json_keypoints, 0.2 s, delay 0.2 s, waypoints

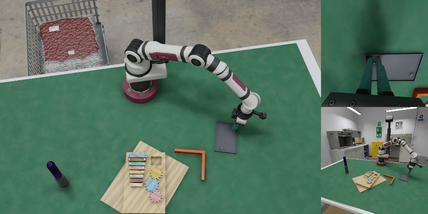R 284 387 16, -5 -11 -99, 91 -41 0, 9. Camera 978 -49 1504, -50 7 -87, 16 99 -1
{"arm": {"points": [289.7, 400.4, 135.1, 270.5, 393.2, 15.9, 296.9, 381.3, 15.9]}}

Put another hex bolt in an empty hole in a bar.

{"arm": {"points": [289.6, 400.5, 134.5, 274.6, 391.4, 15.4, 292.9, 383.2, 15.4]}}
